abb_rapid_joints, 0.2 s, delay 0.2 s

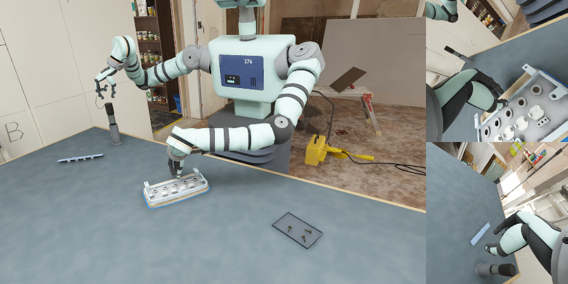R joints 18 66 22 129 113 -154 124, 402 -446 277, 0 0 -100, 76 -65 0, 15, tips 13 20 104, 13 59 105, 5 37 63. L joints 64 14 -54 68 113 -87 -45, 453 -83 51, 3 -6 -100, 51 86 -3, 12, tips 13 -25 105, 17 -50 105, 3 -49 104. Torso joints 229. Base. Camera 1032 449 549, -75 -49 -44, -52 85 -4
T_ROB_R: MoveAbsJ [18.1,66.0,21.7,128.6,113.4,-154.4,124.0], vmax, fine, tool0;
T_ROB_R: g_MoveTo 14.9;
T_ROB_R: Set_thumb [12.8,20.1,104.4];
T_ROB_R: Set_index [13.0,58.5,105.1];
T_ROB_R: Set_middle [4.8,36.5,62.5];
T_ROB_L: MoveAbsJ [64.4,14.2,-53.6,68.2,112.9,-86.8,-44.5], vmax, fine, tool0;
T_ROB_L: g_MoveTo 12.0;
T_ROB_L: Set_thumb [13.1,-24.9,104.6];
T_ROB_L: Set_index [17.4,-49.5,105.4];
T_ROB_L: Set_middle [3.0,-49.3,104.4];
Set_torso [229.5];
Set_base [0.0,0.0,0.0];

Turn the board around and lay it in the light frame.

T_ROB_R: MoveAbsJ [18.1,66.1,21.6,128.5,113.5,-154.4,124.1], vmax, fine, tool0;
T_ROB_R: g_MoveTo 14.7;
T_ROB_R: Set_thumb [12.1,20.2,104.4];
T_ROB_R: Set_index [13.0,57.8,105.1];
T_ROB_R: Set_middle [4.7,36.6,62.7];
T_ROB_L: MoveAbsJ [66.0,15.4,-53.3,70.9,114.5,-88.1,-41.4], vmax, fine, tool0;
T_ROB_L: g_MoveTo 10.7;
T_ROB_L: Set_thumb [13.2,-27.8,104.6];
T_ROB_L: Set_index [17.4,-51.0,105.4];
T_ROB_L: Set_middle [3.0,-51.0,105.4];
